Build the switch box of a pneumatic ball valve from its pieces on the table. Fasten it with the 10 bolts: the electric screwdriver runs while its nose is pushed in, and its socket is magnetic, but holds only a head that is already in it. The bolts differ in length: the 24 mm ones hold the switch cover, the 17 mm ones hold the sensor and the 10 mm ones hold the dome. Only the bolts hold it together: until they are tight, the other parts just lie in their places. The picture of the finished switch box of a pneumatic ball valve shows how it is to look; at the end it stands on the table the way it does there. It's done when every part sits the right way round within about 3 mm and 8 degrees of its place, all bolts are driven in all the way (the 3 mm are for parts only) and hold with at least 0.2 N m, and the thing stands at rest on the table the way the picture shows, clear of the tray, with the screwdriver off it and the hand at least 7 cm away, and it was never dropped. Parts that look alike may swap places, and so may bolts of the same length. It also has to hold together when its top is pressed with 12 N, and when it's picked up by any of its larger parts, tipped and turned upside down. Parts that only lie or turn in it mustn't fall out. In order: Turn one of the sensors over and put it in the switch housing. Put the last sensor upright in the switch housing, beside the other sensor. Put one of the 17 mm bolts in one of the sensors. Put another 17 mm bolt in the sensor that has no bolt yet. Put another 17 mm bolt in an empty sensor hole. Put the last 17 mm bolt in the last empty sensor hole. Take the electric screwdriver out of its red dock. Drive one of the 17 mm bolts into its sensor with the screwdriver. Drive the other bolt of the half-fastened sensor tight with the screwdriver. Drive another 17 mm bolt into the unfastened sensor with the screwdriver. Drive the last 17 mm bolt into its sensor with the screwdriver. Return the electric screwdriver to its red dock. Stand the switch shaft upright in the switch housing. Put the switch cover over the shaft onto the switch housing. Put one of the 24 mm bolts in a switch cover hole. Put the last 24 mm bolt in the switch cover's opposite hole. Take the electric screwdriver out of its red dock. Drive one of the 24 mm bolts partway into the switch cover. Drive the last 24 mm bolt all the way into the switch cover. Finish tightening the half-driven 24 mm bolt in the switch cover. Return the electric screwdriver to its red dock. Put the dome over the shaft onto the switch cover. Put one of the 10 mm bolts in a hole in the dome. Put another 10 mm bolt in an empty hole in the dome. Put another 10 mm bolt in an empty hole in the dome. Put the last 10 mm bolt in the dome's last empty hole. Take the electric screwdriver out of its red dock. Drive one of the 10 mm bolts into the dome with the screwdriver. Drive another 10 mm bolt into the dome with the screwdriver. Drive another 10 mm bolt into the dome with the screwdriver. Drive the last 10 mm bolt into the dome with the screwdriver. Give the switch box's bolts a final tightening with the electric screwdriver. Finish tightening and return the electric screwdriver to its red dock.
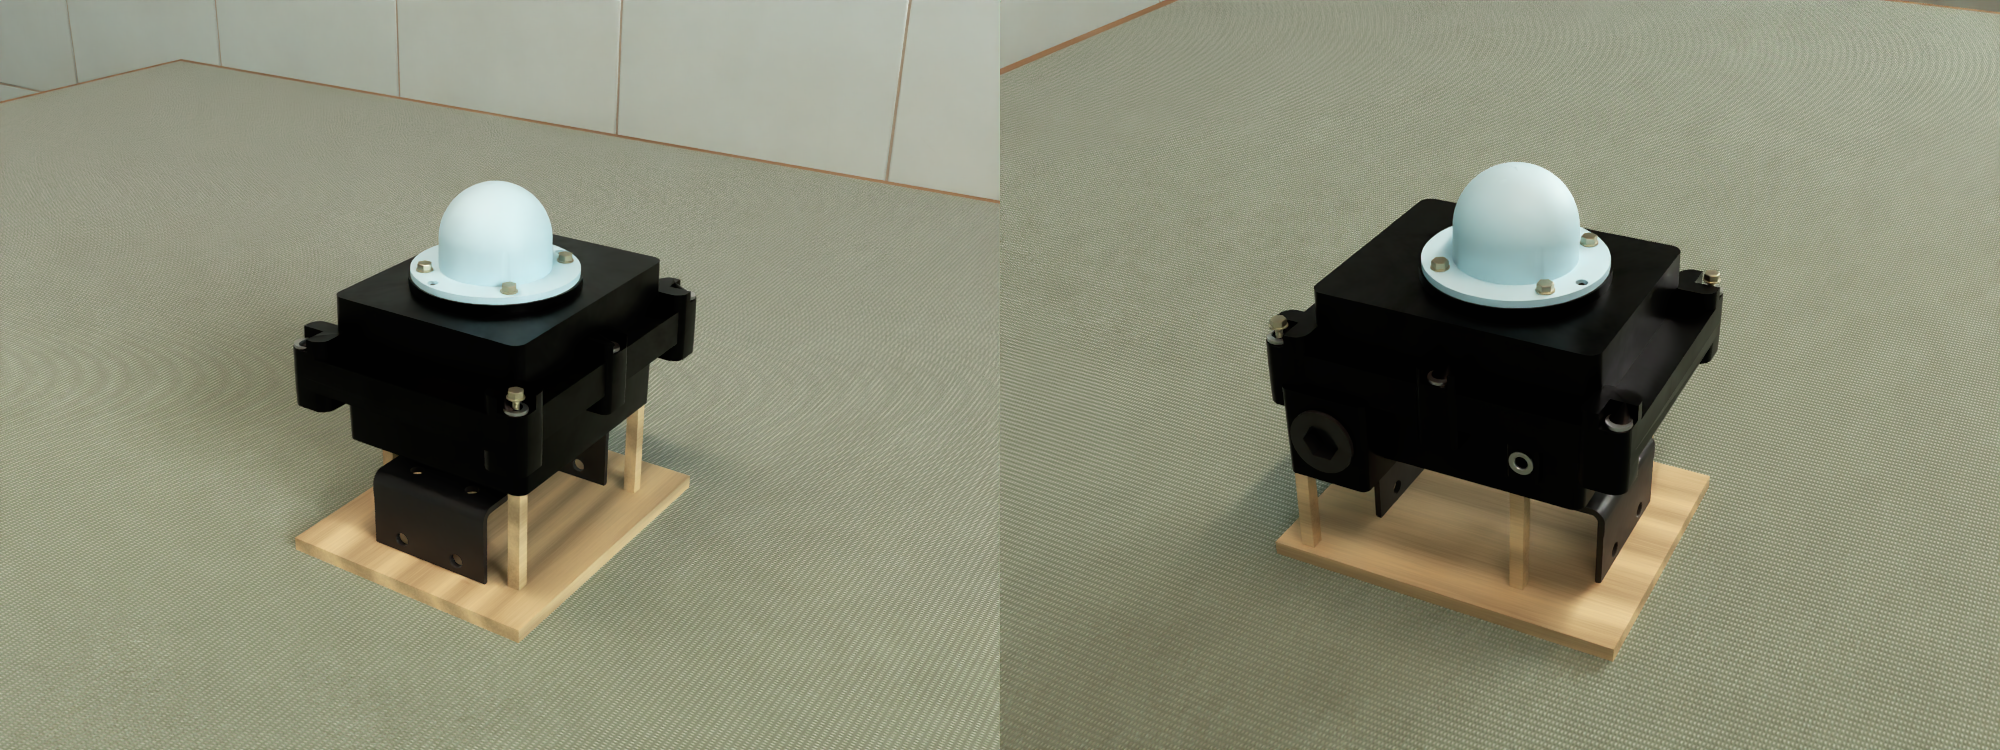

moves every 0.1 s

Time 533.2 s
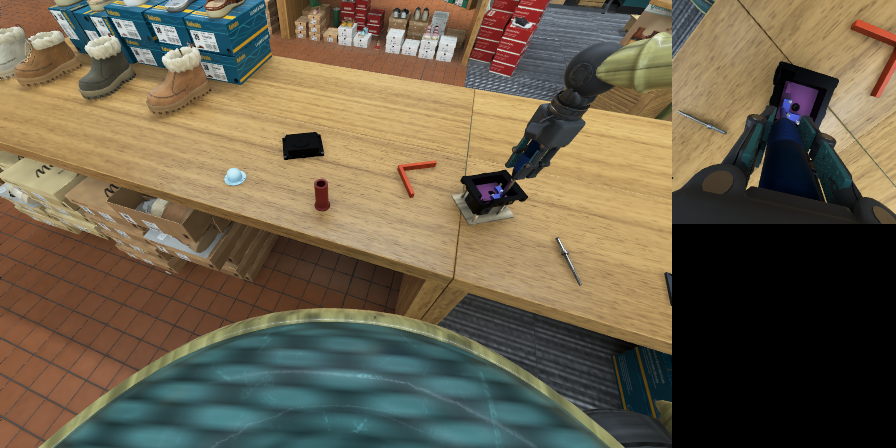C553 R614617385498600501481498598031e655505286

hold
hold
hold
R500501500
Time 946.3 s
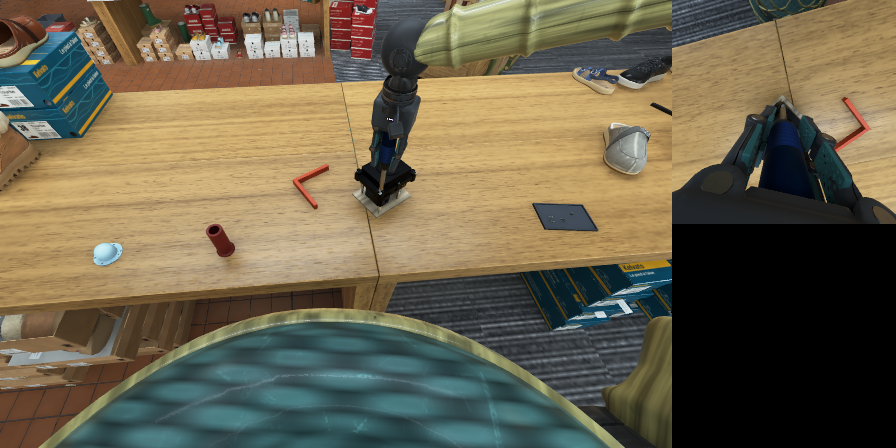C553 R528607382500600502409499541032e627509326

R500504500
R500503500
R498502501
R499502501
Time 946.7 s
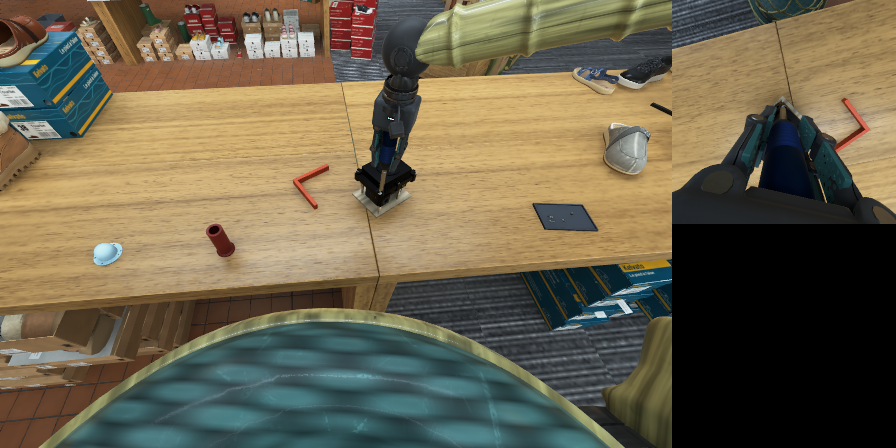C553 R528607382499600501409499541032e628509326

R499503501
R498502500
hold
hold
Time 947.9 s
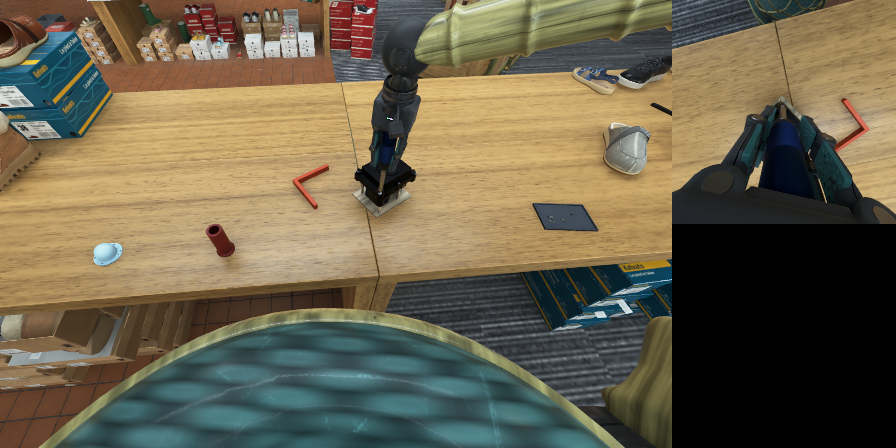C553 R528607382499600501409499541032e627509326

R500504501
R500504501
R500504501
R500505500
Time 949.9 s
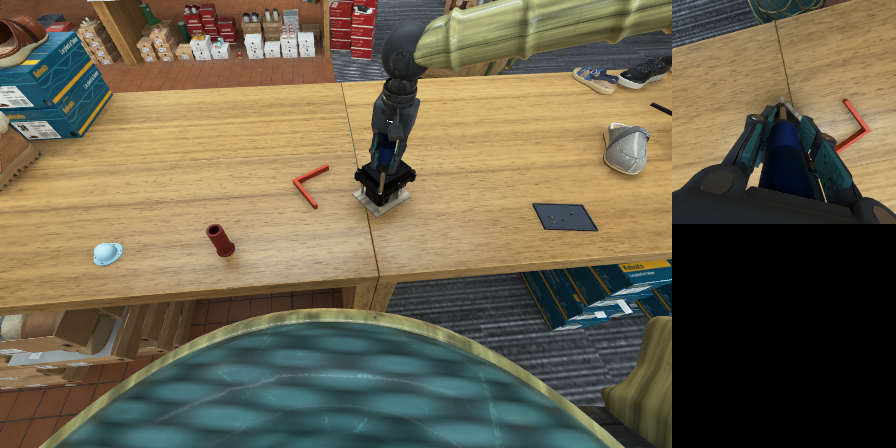C553 R528608382499600501409499541032e627509327

hold
hold
hold
hold
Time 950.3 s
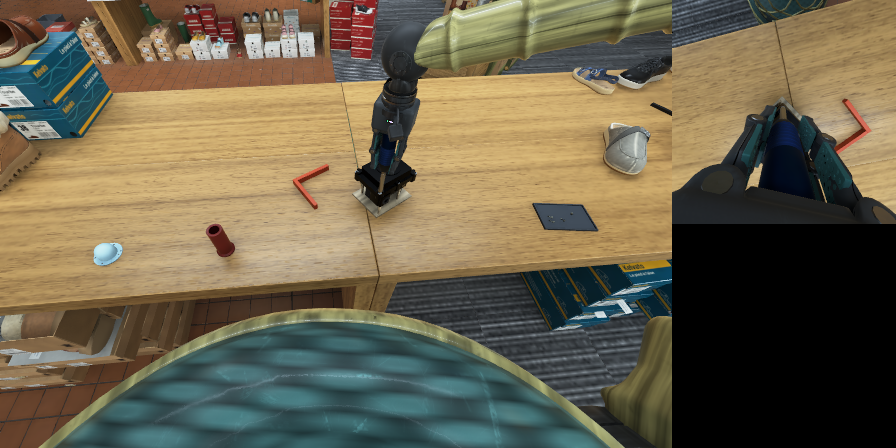C553 R528609382499600501409499541032e627510327

hold
R500505501
hold
R500506501
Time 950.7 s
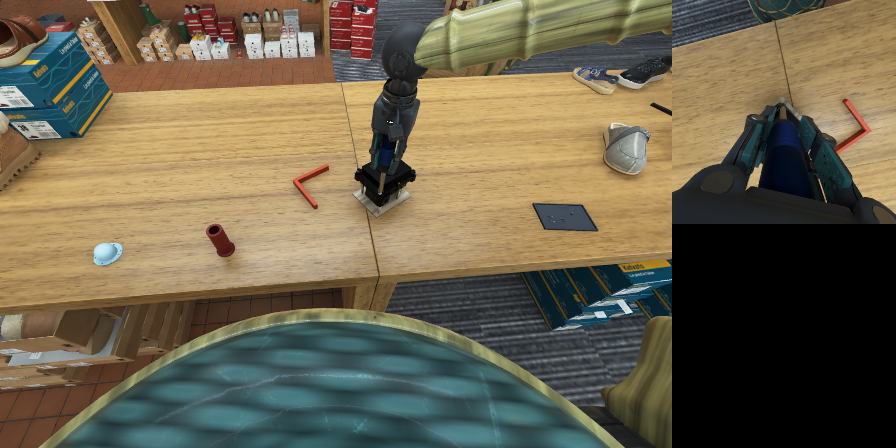C553 R528609382499600501409499541032e627510327

hold
hold
hold
hold
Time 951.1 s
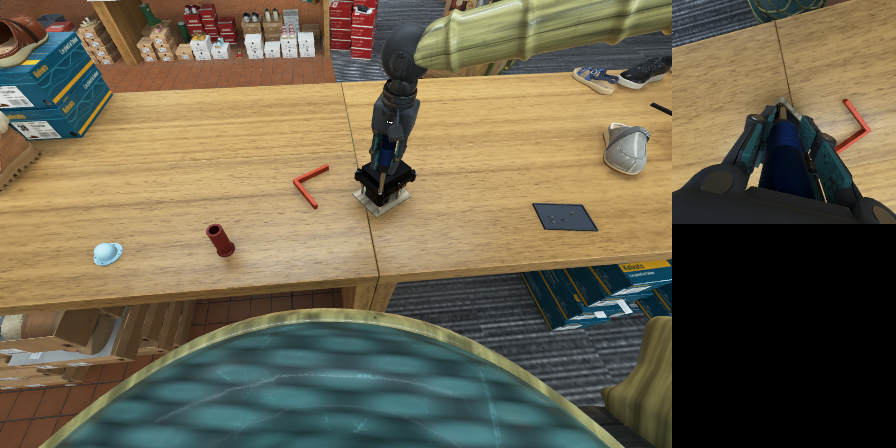C553 R528609382499600501409499541032e627510327

hold
hold
hold
R500506501
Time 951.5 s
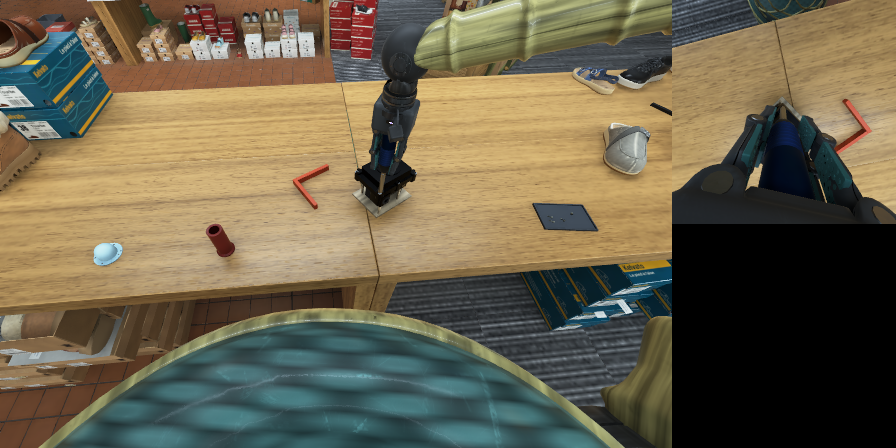C553 R528609382499600501409499541032e627510327

hold
hold
hold
hold
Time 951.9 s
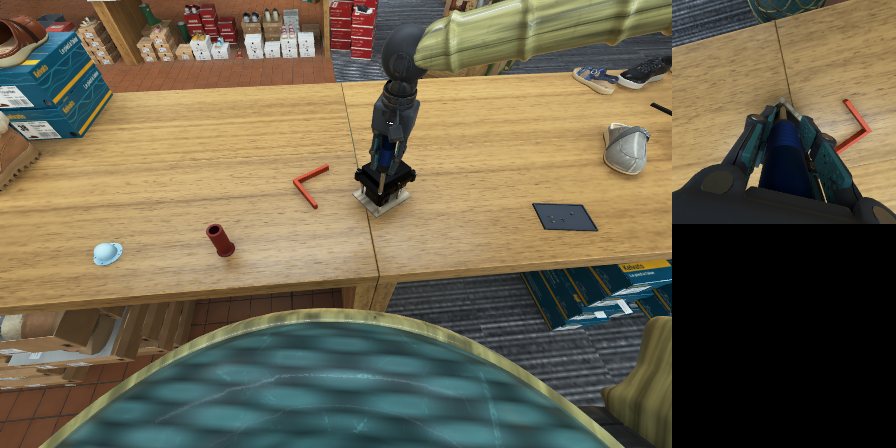C553 R528609382499600501409499541032e627510327

hold
hold
hold
hold
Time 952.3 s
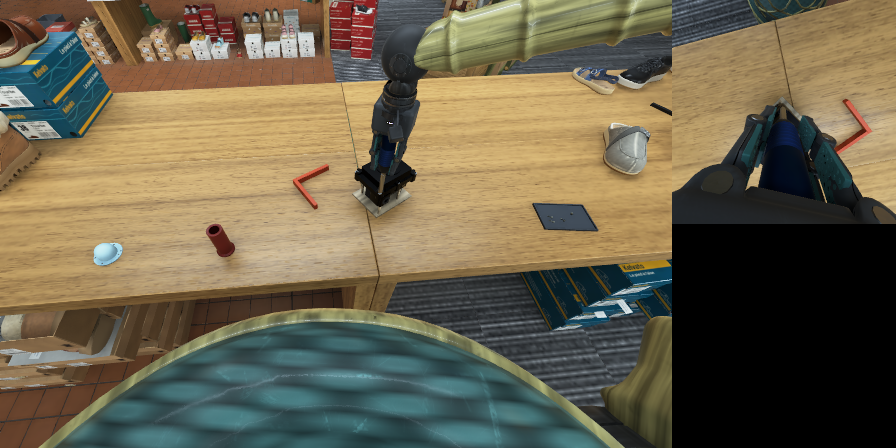C553 R528609382499600501409498541032e627510327

Re451432483
hold
R499505501
R499506501
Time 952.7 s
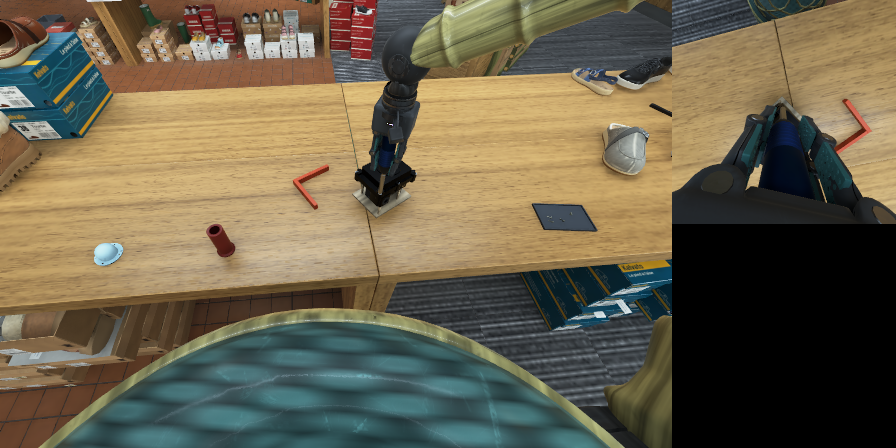C553 R528610382499600502409498541032e615493323

hold
hold
hold
R499507500
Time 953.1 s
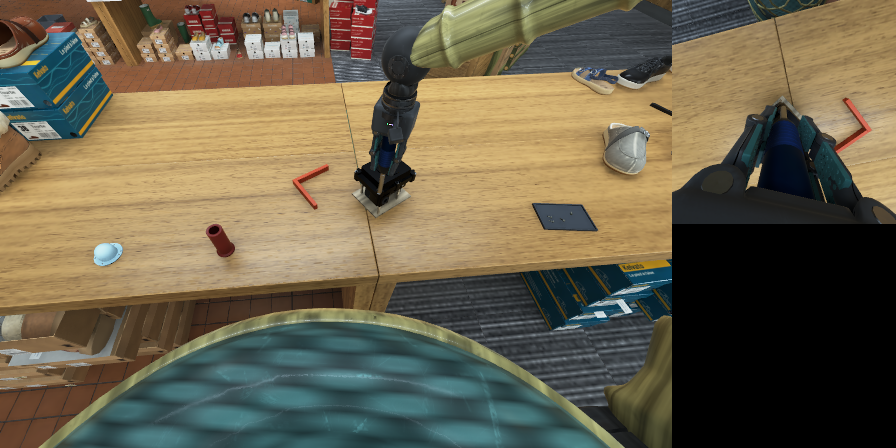C553 R528610382499600502409498541031e614492323

R500506501
hold
hold
hold
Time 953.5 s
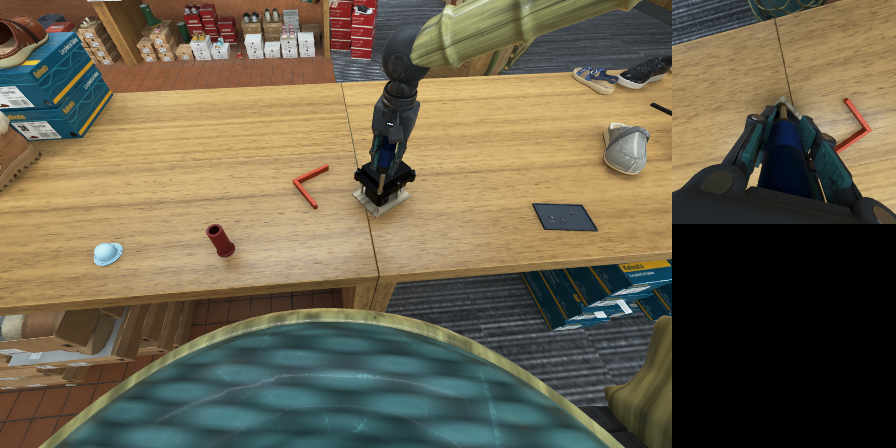C553 R528610382499600502409498541031e615493322

hold
hold
R499504500e479480494
R499500500
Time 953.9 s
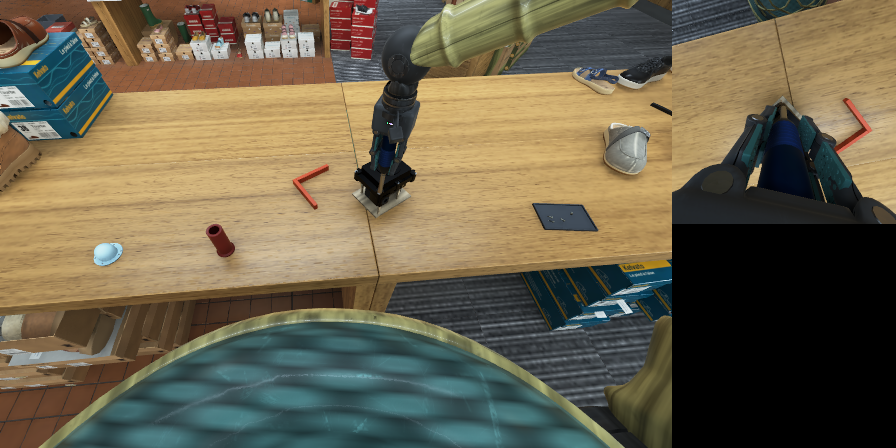C553 R527610382498600501409498541031e611489321

R498495499
R499492499
R500491499
R500486498
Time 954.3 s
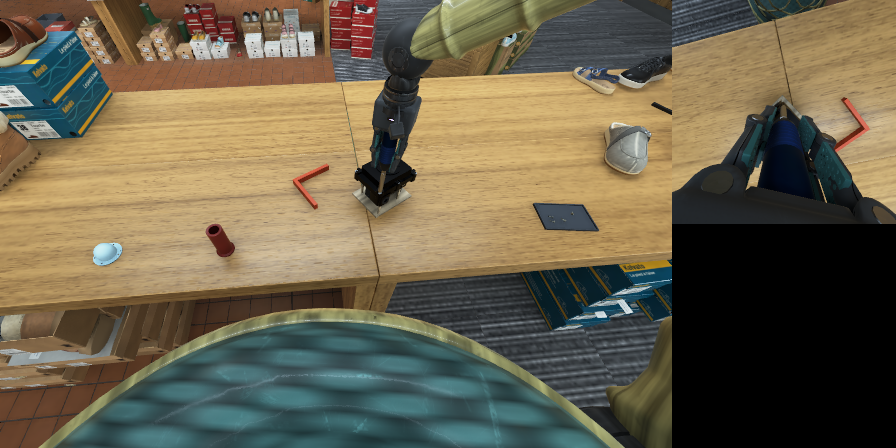C553 R528607382499600502409498541031e610486318

R498484497
R497485497
R498490498
R499495499
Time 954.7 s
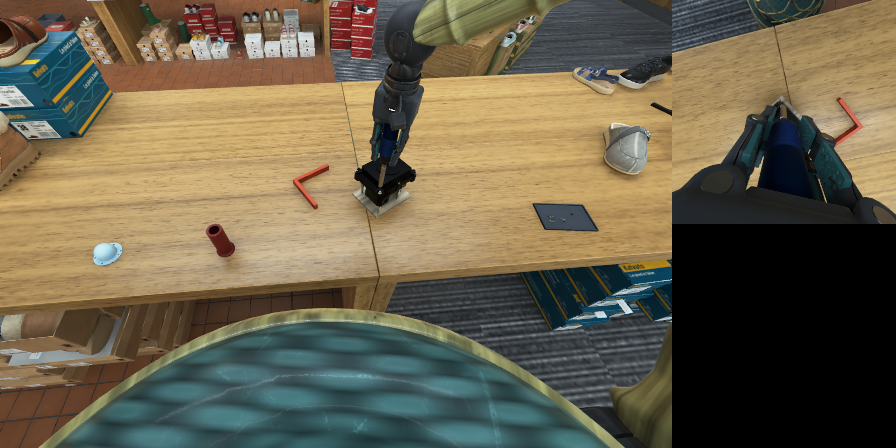C553 R527601381498600502409498541031e611484316

hold
hold
hold
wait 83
R500495500500503500500
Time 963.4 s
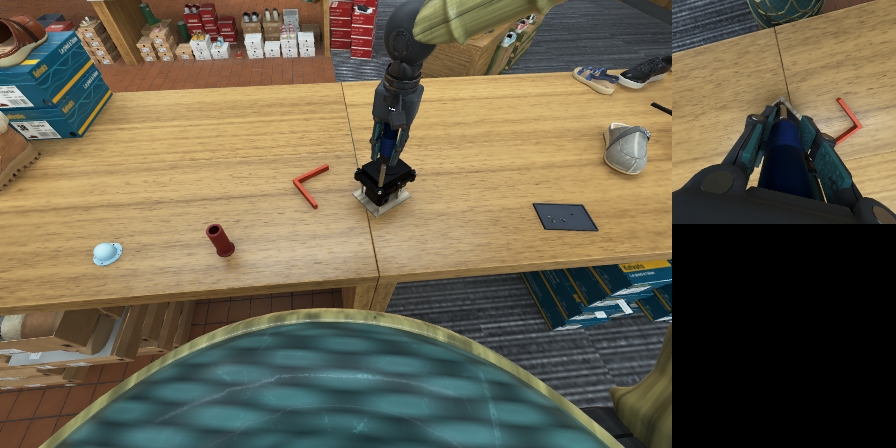C553 R527601381498600502409498542031e611484316

R500486503500509500500
R502475508500516500500
R504466515500524500500e492485488
R506465522500530500500
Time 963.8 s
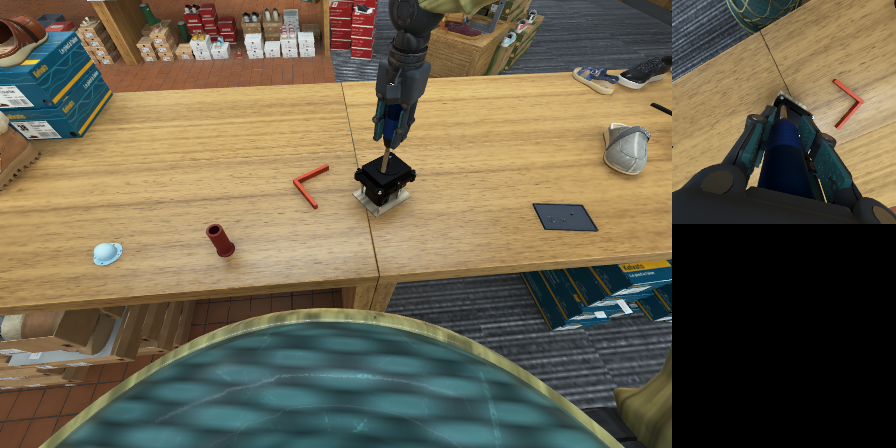C553 R528592384499600502421498561031e609479312

R507471530500532499500
R508479537500532499500
R509485543500532500500
R512492546500533500500e476501515
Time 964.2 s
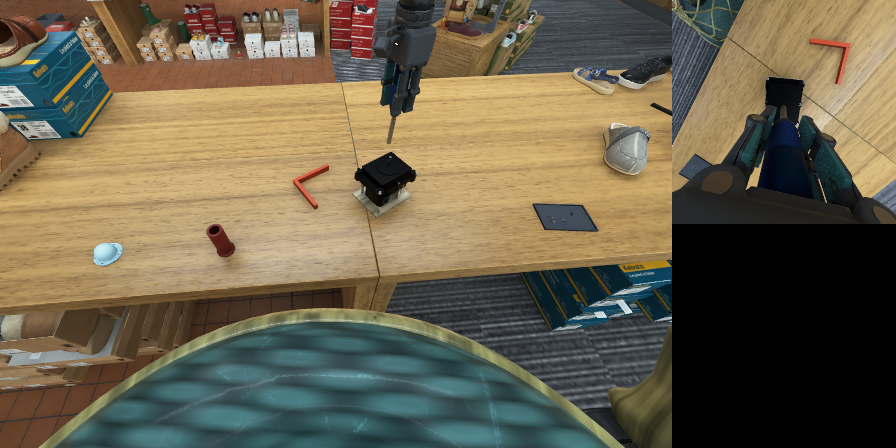C553 R532582402500600501465499594031e600475313

R512499547501533499500
R511508543501532499500
R509520534501532499500
R507531525501531499500
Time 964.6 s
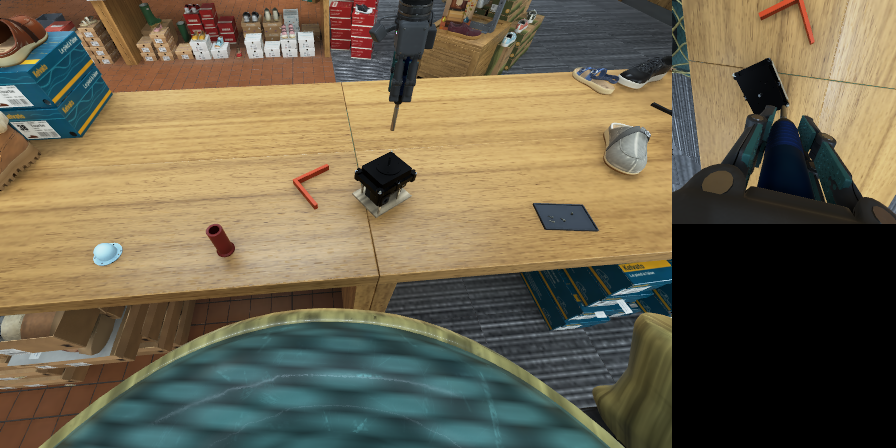C553 R537588419502600501513499599031e588477321

R505540517501529500500e479511520
R503539510501524500500
R501529504501514500500
R500516500501505500500
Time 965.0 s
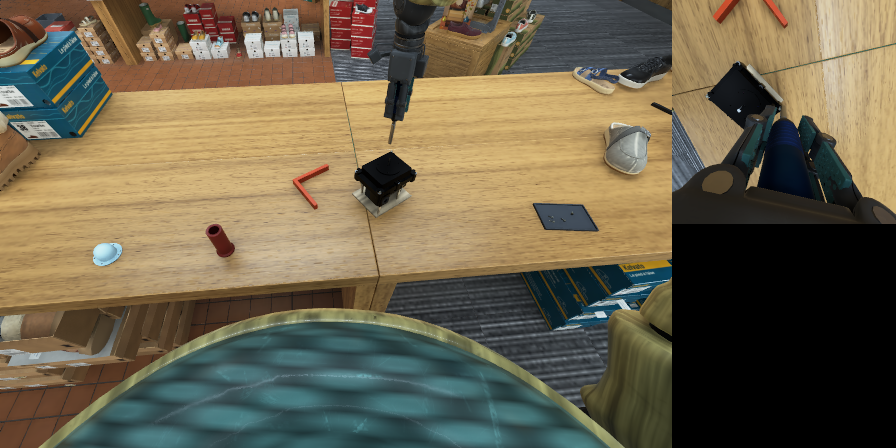C553 R538602423502600501541498591031e580482329

R500506498
hold
hold
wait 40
R501500499
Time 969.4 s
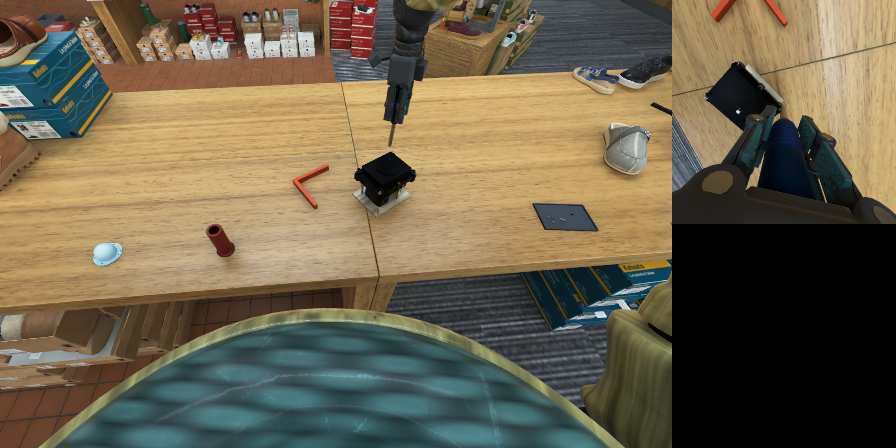C553 R538603423502600502541498591031e580482329

R503502498499500499500
R504503497
R503502498
R501502498
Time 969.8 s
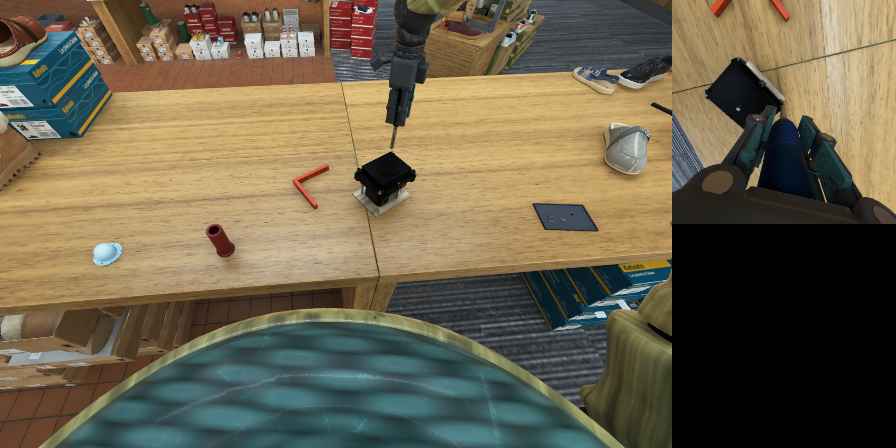C553 R540605422503600501541498591031e580482329

R500503498
R500503499
hold
hold
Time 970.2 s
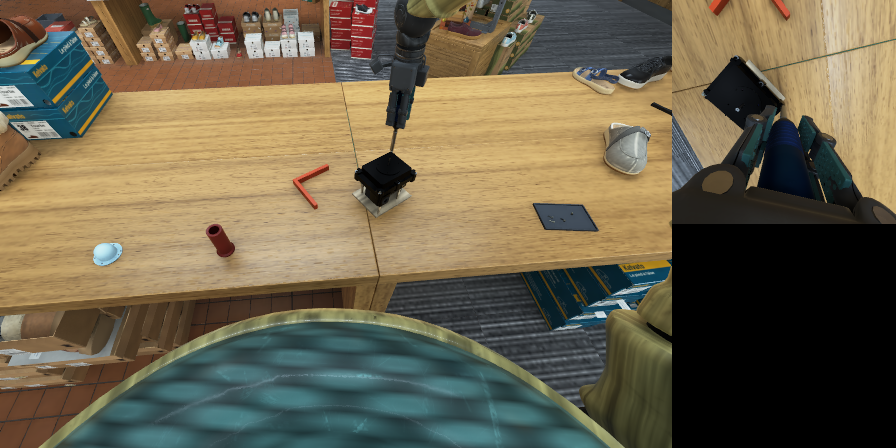C553 R540606422503600501541498591031e580483330

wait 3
R500499500
R500500499
hold
R500500500
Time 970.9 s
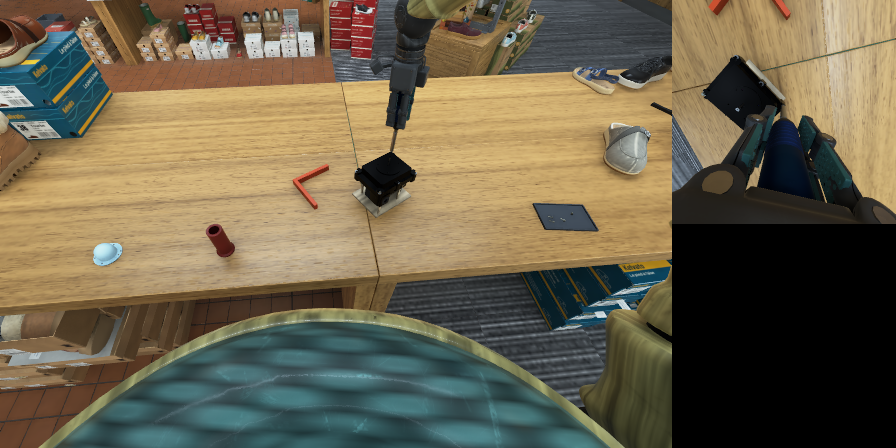C553 R540606422503600501541498591031e580483330

R500500500
R499501500
R499501499
R499501499
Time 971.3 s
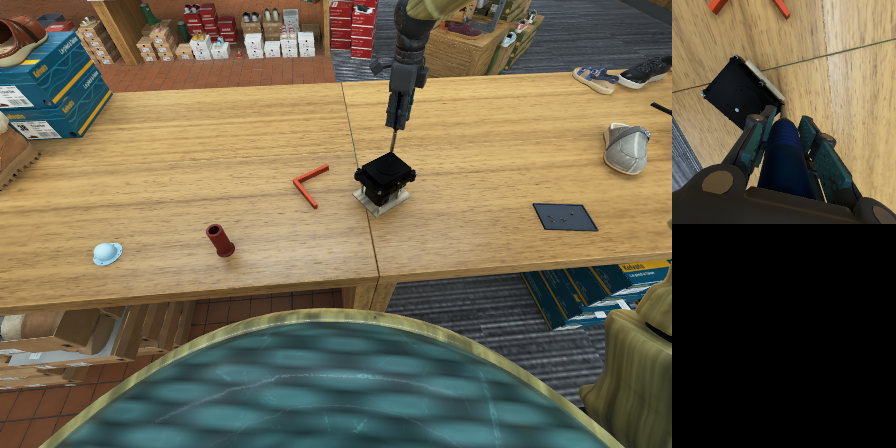C553 R540607422503600501541498591031e580483330

R499501498
R500501498
R501500499499500500500
R502500500
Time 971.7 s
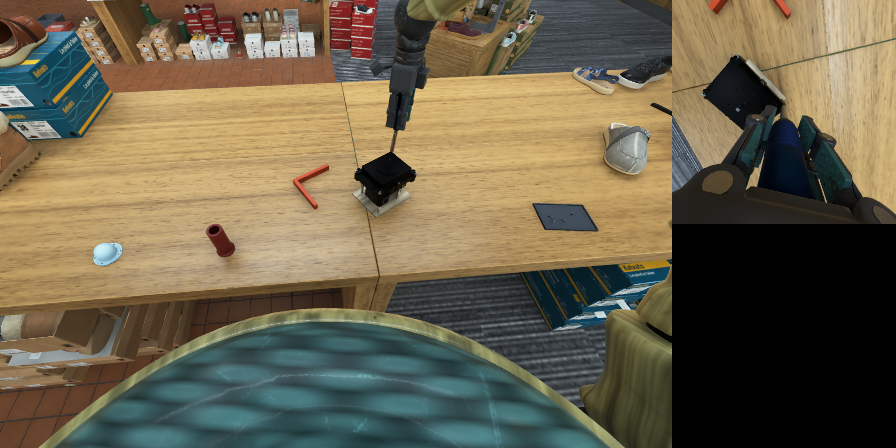C553 R540607422503600501541498591031e580483330

R502500501
R501500502
R500500502
R498500502
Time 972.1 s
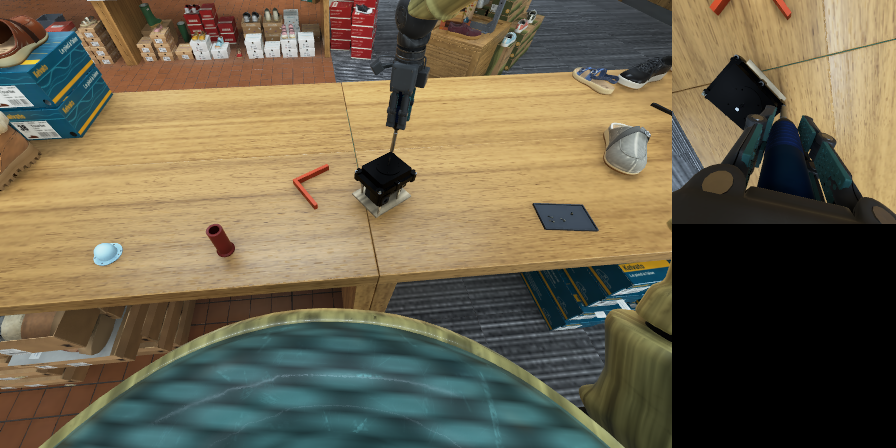C553 R540607422502600499541500591031e581484331

R498500501
R498500499
hold
R500500499
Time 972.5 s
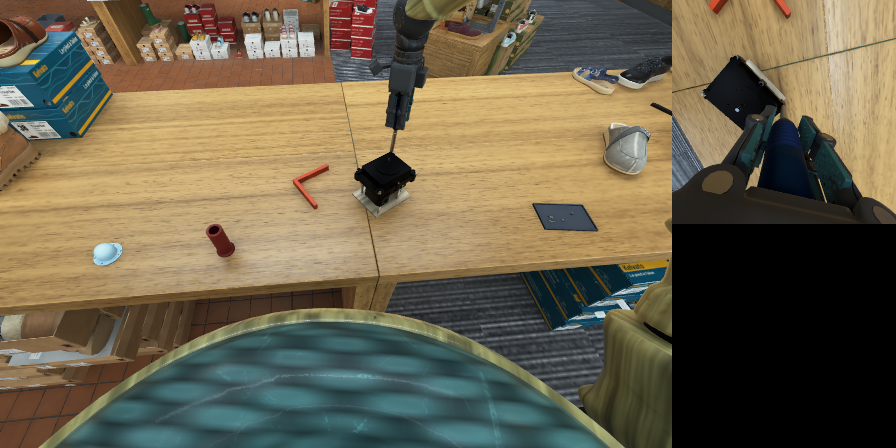C553 R540607422503600500541499591031e580483331

hold
hold
hold
R500500500
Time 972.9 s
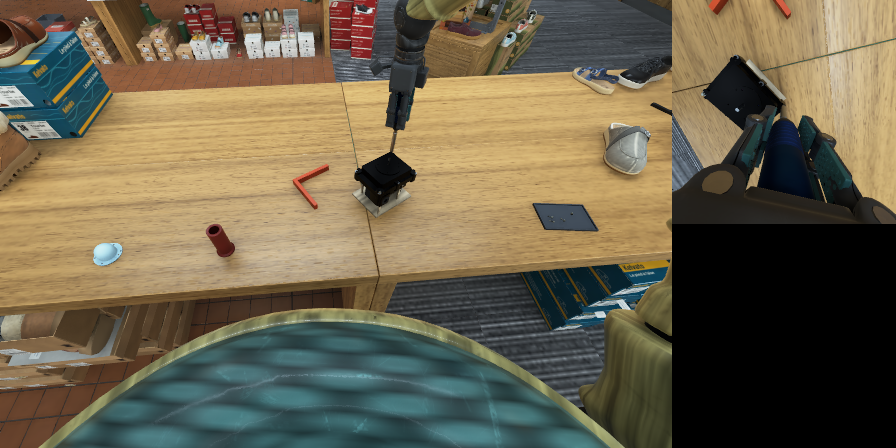C553 R540607422503600500541499591031e580483330

hold
R500501500
R500502500
R500504500
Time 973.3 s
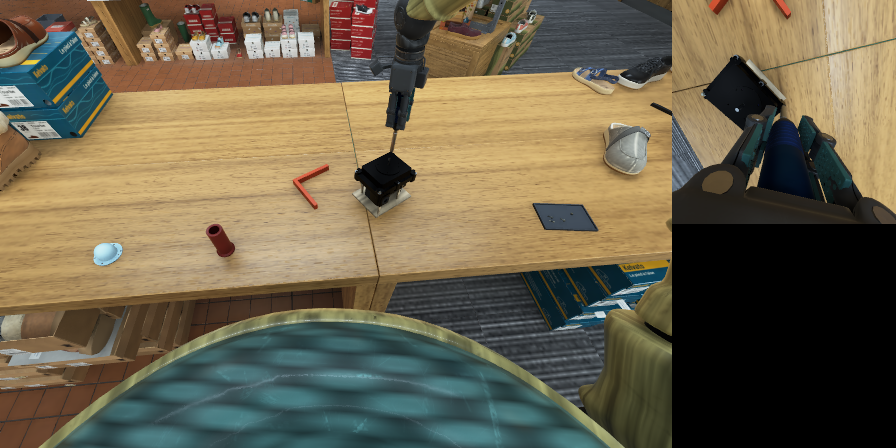C553 R540607422503600500541499591031e580483331

R500504500
R500504500
R500504500
R500505500
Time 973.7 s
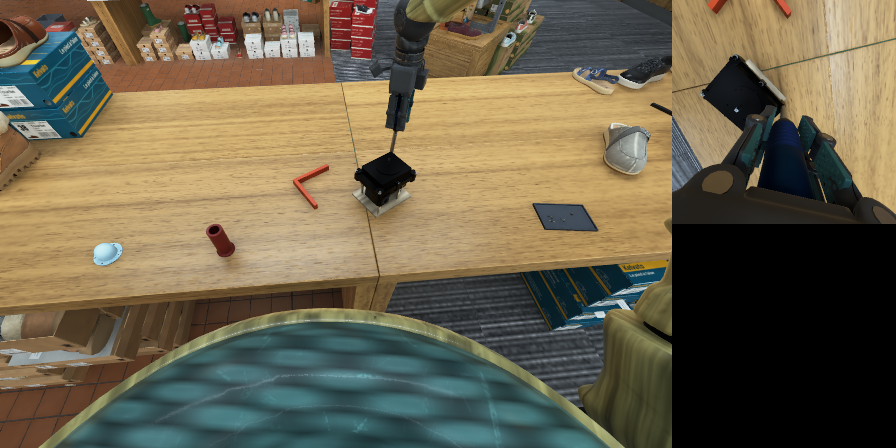C553 R540608422503600500541499591031e580484331

hold
R500504500
R500504500
R500505500
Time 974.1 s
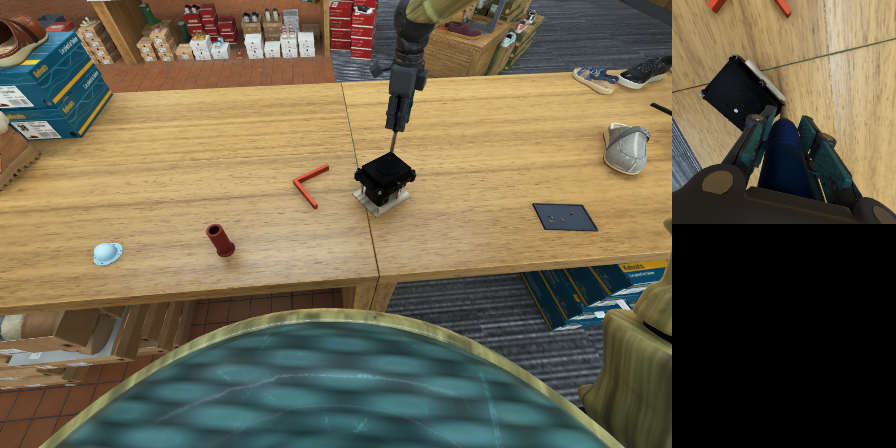C553 R540608422503600500541499591031e580484331

R500505500
hold
R500505500
hold
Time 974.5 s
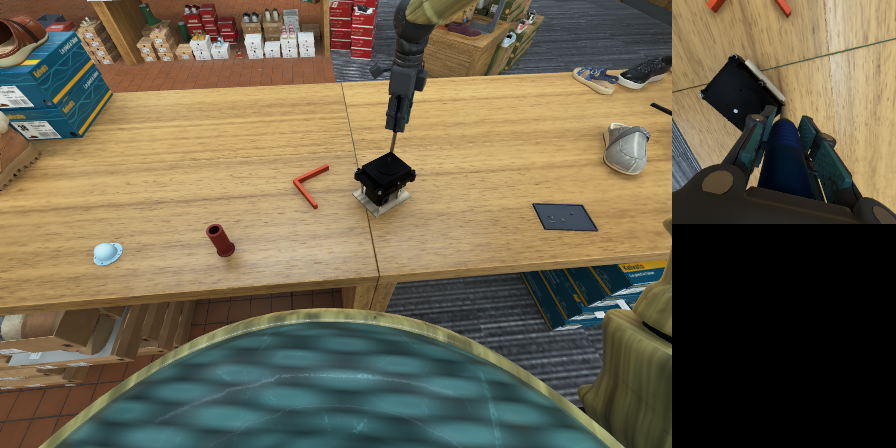C553 R540609422503600500541499591031e580484331

R500505500
hold
R500506500
hold
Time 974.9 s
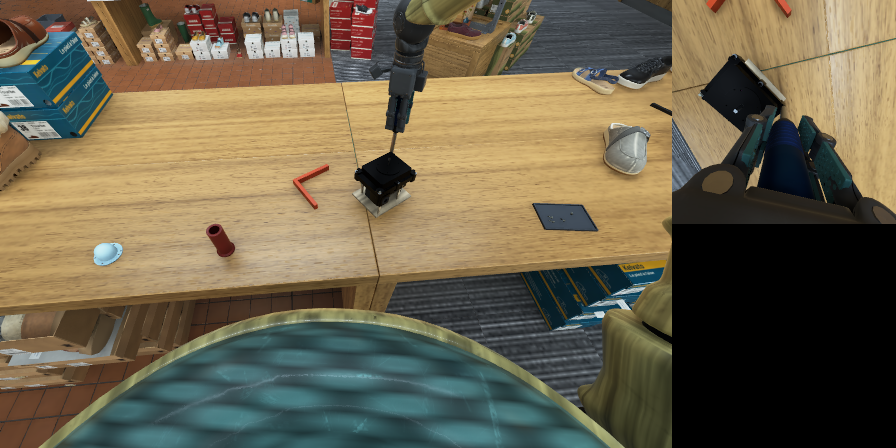C553 R540609422503600500541499591031e580484332

hold
hold
hold
hold
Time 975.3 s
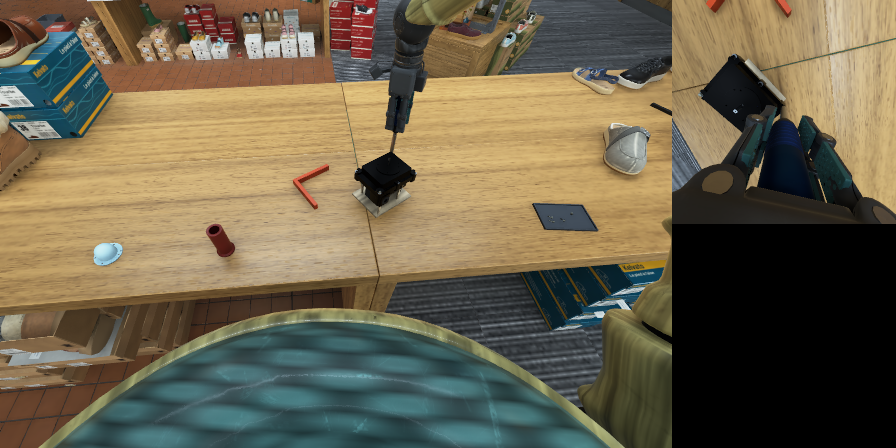C553 R540609422503600500541499591031e580484332

hold
R500506500
hold
hold
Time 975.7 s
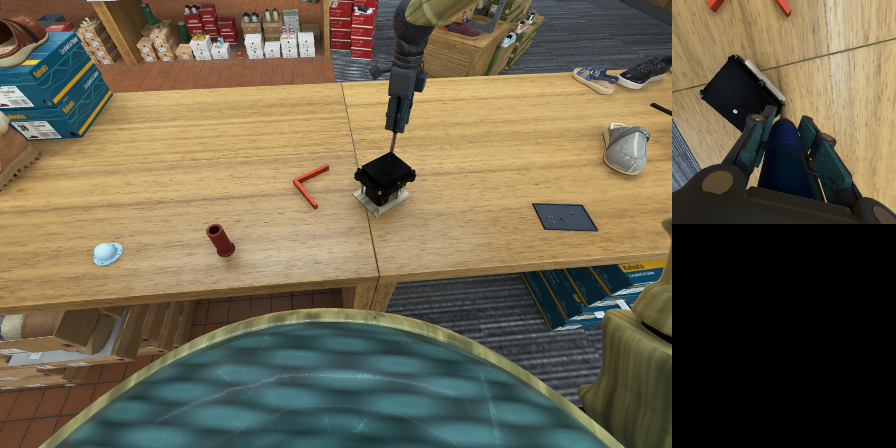C553 R540609422503600500541499591031e580484332

hold
hold
hold
R500506500
